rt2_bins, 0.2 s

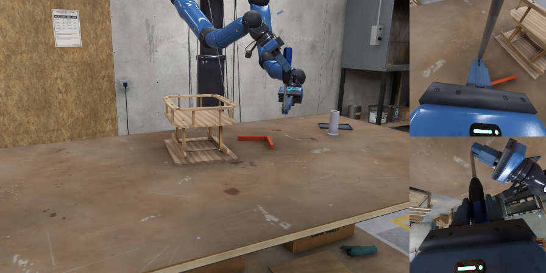R 724 78 306, 23 58 -78, -93 37 0, 36. L 713 89 138, 66 -55 -51, -64 -77 0, 2. Base. Camera 1982 -561 406, -94 23 -26, 24 97 0

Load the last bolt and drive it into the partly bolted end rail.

0 128 128 128 128 128 128 254 128 128 129 128 128 128 255 128 128 128
